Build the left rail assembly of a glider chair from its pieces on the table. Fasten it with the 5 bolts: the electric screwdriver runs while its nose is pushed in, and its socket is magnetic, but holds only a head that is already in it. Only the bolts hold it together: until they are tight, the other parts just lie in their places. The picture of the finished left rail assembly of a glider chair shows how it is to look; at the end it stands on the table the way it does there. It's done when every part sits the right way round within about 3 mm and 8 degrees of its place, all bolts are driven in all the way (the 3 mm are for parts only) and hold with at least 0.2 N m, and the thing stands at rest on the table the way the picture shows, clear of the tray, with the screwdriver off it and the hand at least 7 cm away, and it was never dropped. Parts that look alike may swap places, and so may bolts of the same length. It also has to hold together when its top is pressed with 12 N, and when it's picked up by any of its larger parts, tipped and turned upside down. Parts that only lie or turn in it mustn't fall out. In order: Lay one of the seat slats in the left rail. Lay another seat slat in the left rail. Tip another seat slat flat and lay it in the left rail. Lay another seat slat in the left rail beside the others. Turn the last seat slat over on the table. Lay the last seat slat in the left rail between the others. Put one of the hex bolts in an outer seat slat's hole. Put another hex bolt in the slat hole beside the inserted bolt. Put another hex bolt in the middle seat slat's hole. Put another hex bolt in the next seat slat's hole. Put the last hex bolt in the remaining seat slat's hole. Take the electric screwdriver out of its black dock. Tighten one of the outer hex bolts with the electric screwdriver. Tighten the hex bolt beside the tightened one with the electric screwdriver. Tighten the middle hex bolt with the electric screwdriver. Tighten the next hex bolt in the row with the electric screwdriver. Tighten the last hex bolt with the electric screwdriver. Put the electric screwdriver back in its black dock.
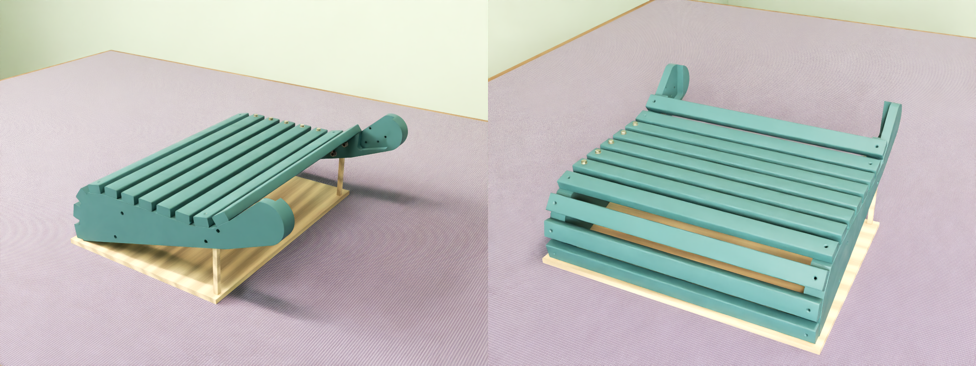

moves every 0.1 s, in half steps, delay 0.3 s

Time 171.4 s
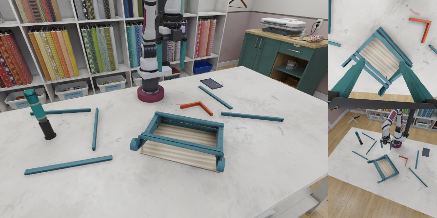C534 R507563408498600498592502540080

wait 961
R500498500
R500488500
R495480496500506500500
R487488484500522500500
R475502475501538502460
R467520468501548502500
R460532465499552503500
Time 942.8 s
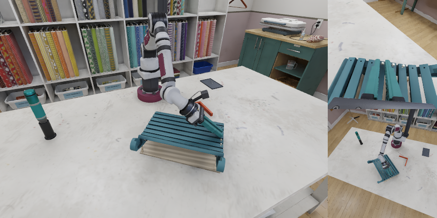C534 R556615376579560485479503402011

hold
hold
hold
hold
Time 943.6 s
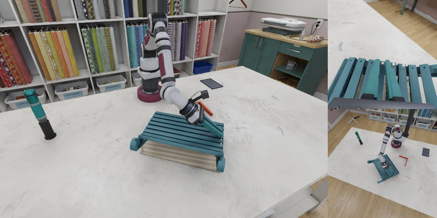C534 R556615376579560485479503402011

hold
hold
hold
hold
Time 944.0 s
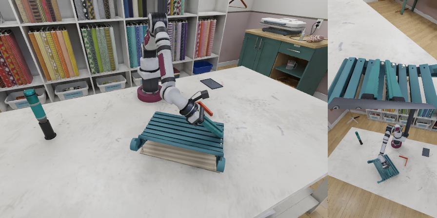C534 R556615376579560485479503402011

hold
hold
hold
hold
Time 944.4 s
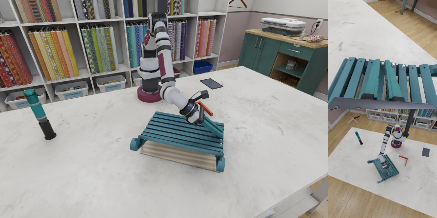C534 R556615376579560485479503402011

hold
hold
hold
hold
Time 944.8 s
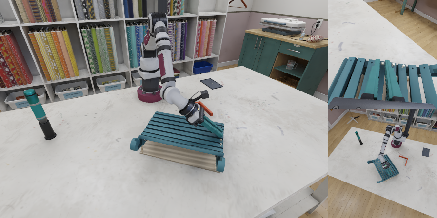C534 R556615376579560485479503402011

hold
hold
hold
hold
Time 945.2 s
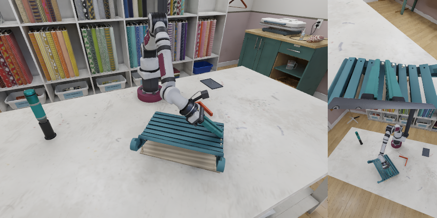C534 R556615376579560485479503402011

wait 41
R498494501
R496484502
R509478513504496500504
R537476530511490499500
R562482548515484499500
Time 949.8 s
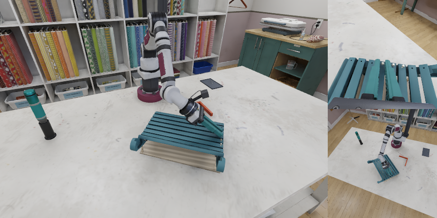C534 R555614376579560485479503402011

R577492563520480498500
R580498573521478500500
R577498579522476502500
R575498584521478505500
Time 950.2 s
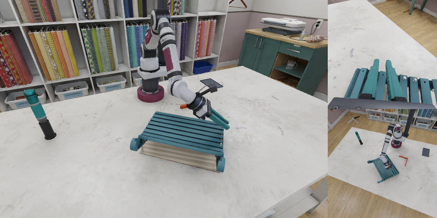C534 R565610384580560497487512402015

R573502588522478506500
R570504592523478508500
R566506592521478509500
R560506595520478512500
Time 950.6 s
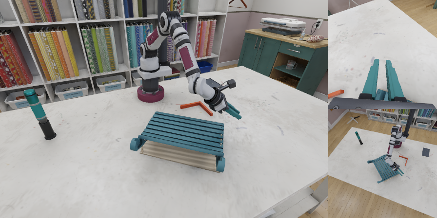C534 R582610401576562519502527404015

R554508596519478515500
R549510599518480517500
R542510602518480520500
R534510604516480521500
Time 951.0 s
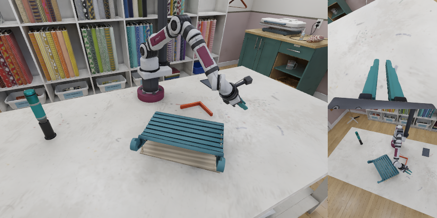C534 R595611421566564540514542410015

R528512606513482525500
R523510606512482526500
R517510607510482527500
R512510607507482530500
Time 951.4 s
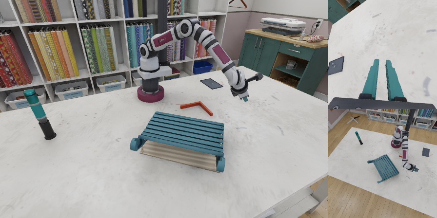C534 R603614443549567556519555418015

R508512607504484532500
R503514606499486532500
R498516606498486533500
R492516607496486534500
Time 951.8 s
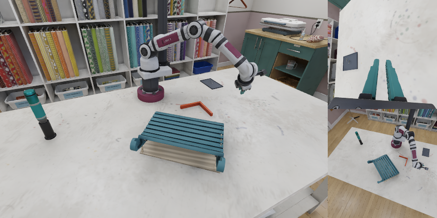C534 R607616467525572565516563424015

R488516604491488534500
R486516603486490533500
R483516603481492533500
R479514600477494533500
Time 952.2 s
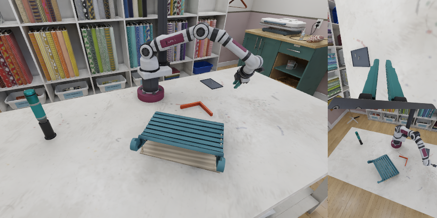C534 R606620490499577564508564423015

R475512597473496530500
R473510597470498525500
R469512594467498523500
R466510593463500520500
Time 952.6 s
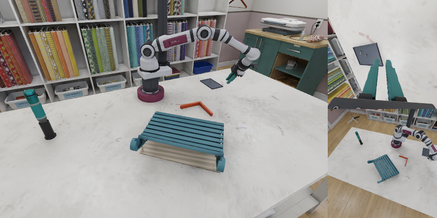C534 R601623512476583550498551414015

R465510592461504517500
R466512584463506511500
R468516574466506505500
R473520555474504503500
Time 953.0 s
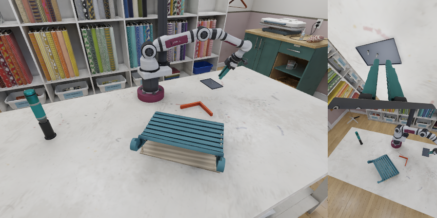C534 R594625532462588527491526404015

R487524530487502500500
R498522513
hold
hold
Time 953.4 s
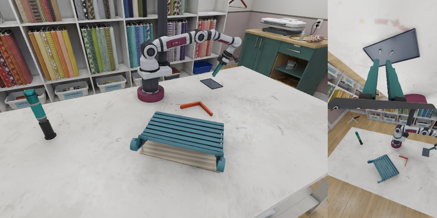C534 R588629546459591508487502401015

hold
hold
hold
hold
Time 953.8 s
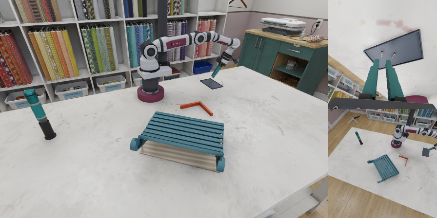C534 R588631546459591507487502401015

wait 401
R500502500
R500510500
R498518501
R496528502
R496536502500502500500
R496532502
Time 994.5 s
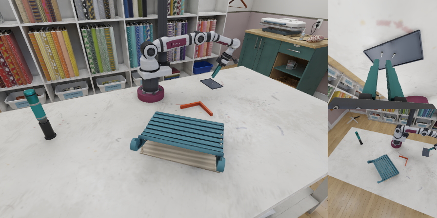C534 R588632546459591507487502401015

R496522502
R498514501
hold
hold
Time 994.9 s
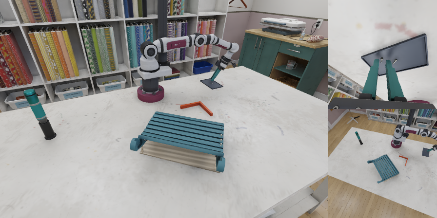C534 R587638547459591508486502401015

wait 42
R501500502500500500485
hold
hold
hold
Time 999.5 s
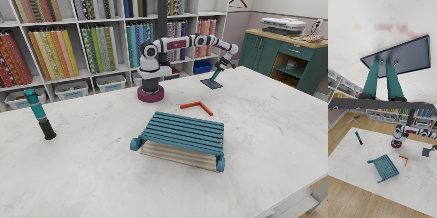C534 R587640547459591508486502401015

R500500500
hold
hold
hold
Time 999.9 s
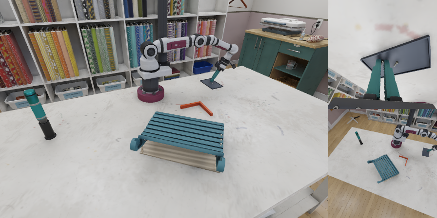C534 R587640547459591508486502401006

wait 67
R500492500
R499480498
R506468485510498501500
R515460465526494502500
R523462446543492499500
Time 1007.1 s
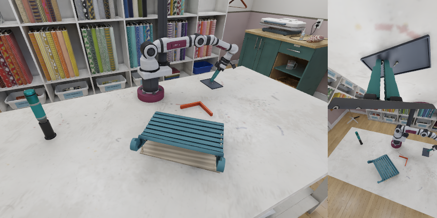C534 R587639547459591508486502401006

R529470432552494495500
R531476424552496488500
R533474418550500480500
R533472414548502472500
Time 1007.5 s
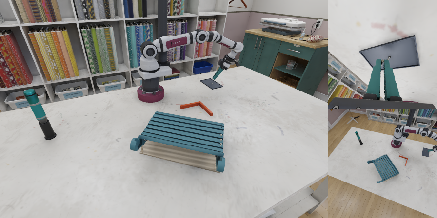C534 R590632540459588523490520403006

R532472412543506465500
R530472409536510462500
R528470405530512459500
R525470400524514455500
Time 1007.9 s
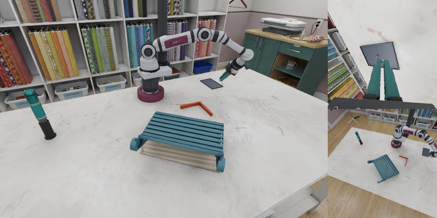C534 R597626523471578555497557418006

R522470397517518456500
R519472396511520458500
R516476396506520460500
R508478393500522462500
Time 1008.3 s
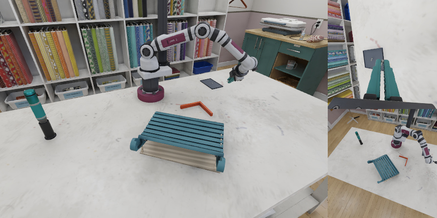C534 R604620503500567574511574433006

R500480391496524463500
R493482390493524465500
R490482389489524467500
R487482391487526471500
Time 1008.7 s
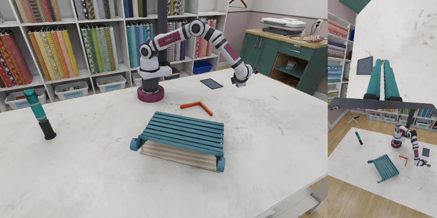C534 R607614480531558575523572435006

R482482391483526473500
R474486393480526476500
R465488394480528479500
R458490398480528484500
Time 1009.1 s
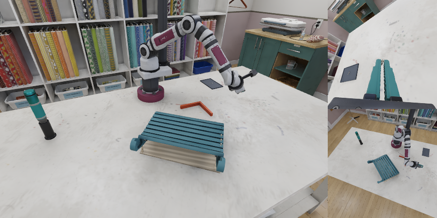C534 R605610456558552563526561425006

R451492401477528487500
R444496405476526490500
R441498407477526492500
R436498412477528495500
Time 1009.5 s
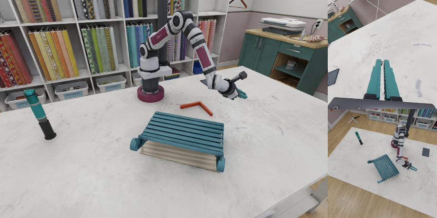C534 R598607432577548541518545413006

R429500416476528497500
R424502418475528500500
R420502423477526503500
R414506430478526505500
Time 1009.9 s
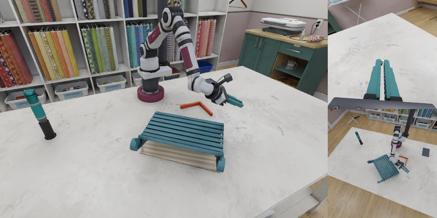C534 R585606412587547516502528404006

R410510435479526507500
R415516444482524510500
R423522455485522510500
R445526470489516508500
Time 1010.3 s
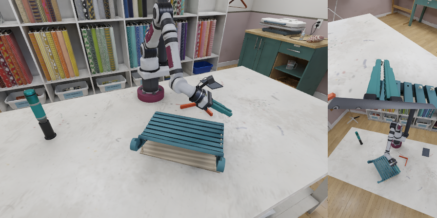C534 R567606395587549490483511402006

R473526487
R492520498
hold
hold
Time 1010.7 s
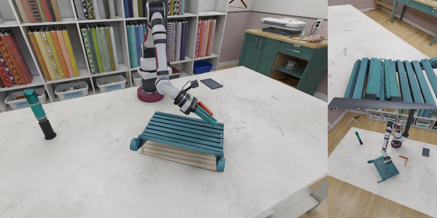C534 R551611385581551471468498405006

hold
hold
R501500502500502500500
hold
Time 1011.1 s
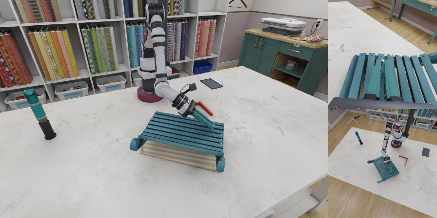C534 R549613384580552471467498406006

R500500500
hold
hold
hold
hold
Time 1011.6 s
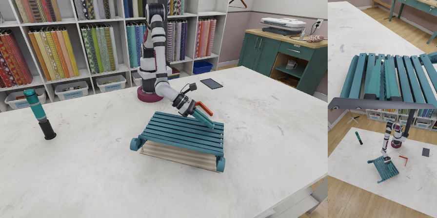C534 R550613385580552470466498406006

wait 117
R504500498
R512498496
R518498495
R521496493
R523496492501500502500
R520498491
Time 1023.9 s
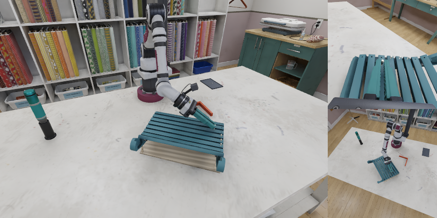C534 R551613384580552470466498406006

R519500492
R515504494
R510506497
R504506498
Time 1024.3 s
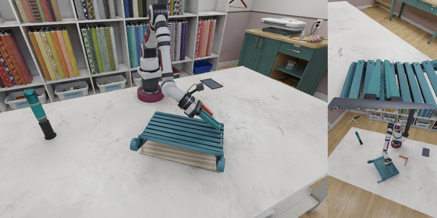C534 R556613382580553470466498406006

R500506500
R500504500
R500504500
R500504500
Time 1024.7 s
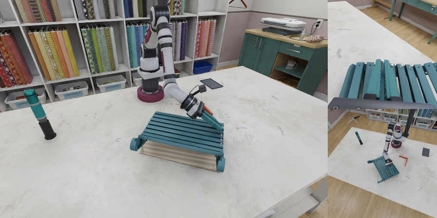C534 R558614382580553470466498406006

R500504500
R500504500
R500504500
hold
